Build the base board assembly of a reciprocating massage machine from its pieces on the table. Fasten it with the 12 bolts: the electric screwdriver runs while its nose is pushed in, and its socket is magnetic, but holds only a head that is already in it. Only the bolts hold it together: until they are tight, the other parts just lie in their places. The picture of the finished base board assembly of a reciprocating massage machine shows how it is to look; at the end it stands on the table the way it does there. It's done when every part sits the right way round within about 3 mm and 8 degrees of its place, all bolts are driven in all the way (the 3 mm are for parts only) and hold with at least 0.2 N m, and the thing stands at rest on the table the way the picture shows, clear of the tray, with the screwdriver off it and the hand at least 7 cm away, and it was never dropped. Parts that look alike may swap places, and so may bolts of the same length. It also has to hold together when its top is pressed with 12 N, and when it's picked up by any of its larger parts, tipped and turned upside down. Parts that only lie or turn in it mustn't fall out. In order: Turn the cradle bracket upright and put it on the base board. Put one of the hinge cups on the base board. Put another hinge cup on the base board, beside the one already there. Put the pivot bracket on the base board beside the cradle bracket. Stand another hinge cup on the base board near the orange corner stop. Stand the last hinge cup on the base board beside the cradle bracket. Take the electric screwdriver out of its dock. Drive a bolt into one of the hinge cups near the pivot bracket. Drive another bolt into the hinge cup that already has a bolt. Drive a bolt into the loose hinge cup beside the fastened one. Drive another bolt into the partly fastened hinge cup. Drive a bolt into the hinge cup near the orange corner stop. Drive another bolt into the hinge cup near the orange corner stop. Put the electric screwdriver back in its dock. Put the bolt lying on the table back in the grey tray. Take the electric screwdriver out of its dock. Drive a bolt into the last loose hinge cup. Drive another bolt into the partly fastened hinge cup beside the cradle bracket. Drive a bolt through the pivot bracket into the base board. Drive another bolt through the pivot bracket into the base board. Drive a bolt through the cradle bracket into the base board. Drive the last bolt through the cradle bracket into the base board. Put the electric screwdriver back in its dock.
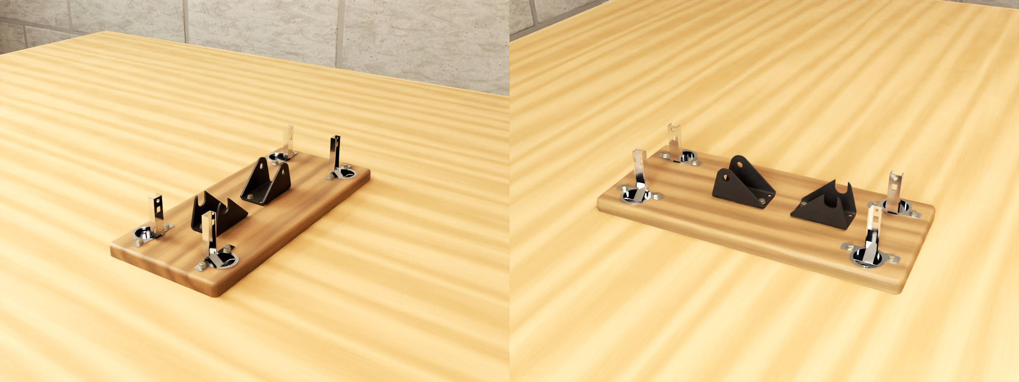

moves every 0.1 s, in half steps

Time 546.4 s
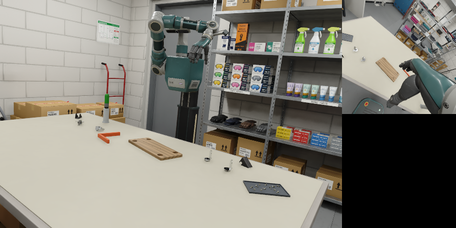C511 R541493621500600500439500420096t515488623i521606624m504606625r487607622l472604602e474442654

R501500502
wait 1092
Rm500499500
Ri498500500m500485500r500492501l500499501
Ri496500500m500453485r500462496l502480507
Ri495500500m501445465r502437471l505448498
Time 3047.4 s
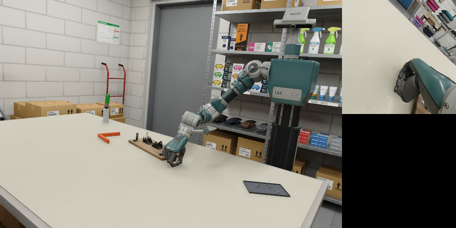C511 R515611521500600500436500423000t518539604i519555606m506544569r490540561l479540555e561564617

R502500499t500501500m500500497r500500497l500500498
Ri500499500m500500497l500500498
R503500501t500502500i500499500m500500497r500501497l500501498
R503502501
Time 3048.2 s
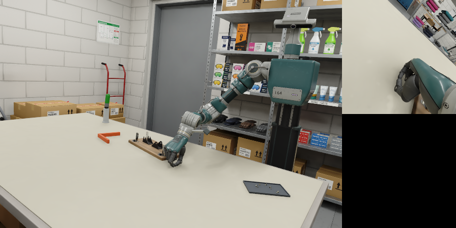C511 R515611521500600500436499423000t518540605i519554606m506545564r490542557l478541552e561564617

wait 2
Rr500501500
Re511508495
hold
Ri500498500
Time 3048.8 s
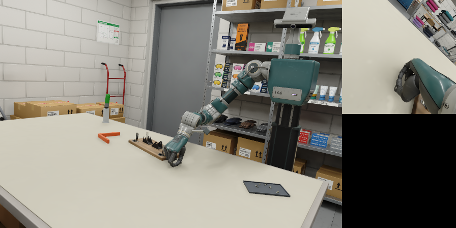C511 R515611521500600500436499423000t518540605i519554606m506545564r490543557l478541552e562565617

hold
R503500501
R503498501t500502499
R503492501
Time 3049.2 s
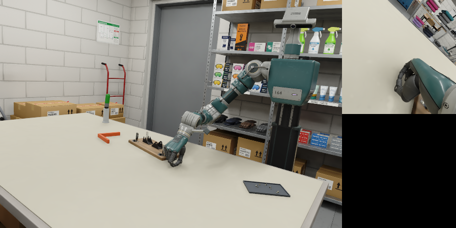C511 R515611521500600500436500423000t518540605i519554607m506545564r490543557l478541552e562565617

R503484501i501497499
R503478501
R503478501
R502482499t500503499
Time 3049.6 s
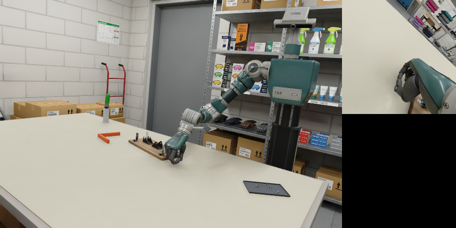C511 R515607521500600500436500423000t518540605i520553607m506545564r490543557l478541552e562564617

R502488499
hold
hold
hold
Ri500497498
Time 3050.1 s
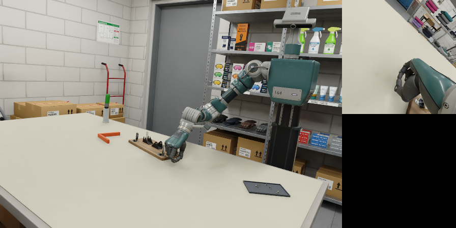C511 R515606521500600500436500423000t518540605i520554607m506545564r490543557l478541552e561564617

hold
hold
hold
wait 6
Rt500503499
